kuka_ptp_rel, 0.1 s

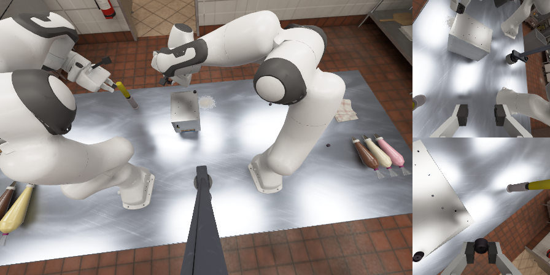R joints 41 17 4 112 27 38 54, 506 124 258, -2 40 -92, 48 81 34, 17. L joints -43 -13 22 135 36 94 -103, 430 370 326, -27 -67 -69, -87 -14 48, 36. Camera -102 -6 889, 39 -4 -92, -11 -99 0

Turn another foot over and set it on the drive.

R: PTP_REL {A1 1.74, A2 2.04, A3 -1.39, A4 -2.61, A5 -5.74, A6 3.65, A7 2.88}
R: GRIP(11.5)
L: PTP_REL {A1 0.05, A2 -0.32, A3 0.06, A4 0.03, A5 -0.34, A6 -0.23, A7 0.08}
